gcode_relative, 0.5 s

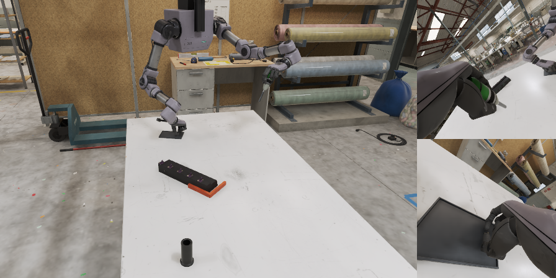R 238 -282 3, 2 13 -99, -44 89 10, 0, tips 15 36 108, 22 57 109, 5 44 74, -11 40 66, -27 38 59. L 647 46 384, -6 -44 -90, 8 89 -44, 29, tips 15 -20 124, 22 -64 125, 5 -63 124, -12 -43 56, -28 -40 51. Base. Camera 1635 -1267 831, -67 59 -45, 66 75 2

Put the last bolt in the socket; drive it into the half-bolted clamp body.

T1 G91 G1 X0.0 Y0.7 Z-2.4 A0.0 B0.0 C0.0 S0.3
T2 G91 G1 X0.0 Y0.0 Z0.0 A0.0 B0.0 C0.0 S13.7
